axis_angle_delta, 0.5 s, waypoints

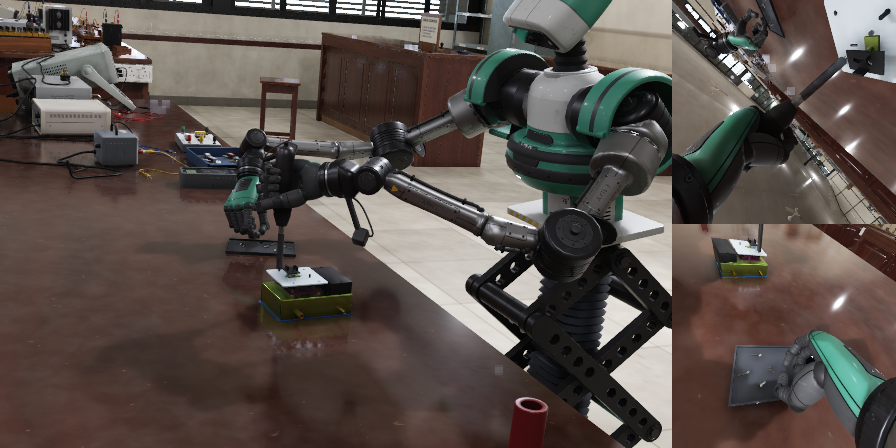R 584 -293 21, -27 20 -94, 69 72 -4, 1, tips 18 35 106, 19 59 108, 6 44 74, -10 40 66, -21 39 59. L 711 34 197, 99 -8 -12, 10 97 22, 0, tips 35 -62 103, 20 -36 70, 5 -35 70, -9 -30 67, -21 -28 66. Base. Camera 1105 1400 540, -37 -89 -26, -93 36 8

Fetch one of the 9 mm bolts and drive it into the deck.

right position: 0.0 0.0 0.0; gripper: 0.1; thumb: 0.0 0.0 0.0; index: 0.0 0.0 0.0; middle: 0.0 0.0 0.0; ring: 0.0 0.0 -0.1; little: 0.0 0.0 0.0
left position: -0.3 0.1 0.1; rotation: 0.95 0.06 -0.32 0.2; thumb: -0.1 -0.2 -0.1; index: 0.1 -0.8 -1.4; middle: 0.0 -1.0 -1.6; ring: -0.2 -1.0 -1.7; little: -0.1 -1.2 -1.9
base: 0.0 0.0 0.0
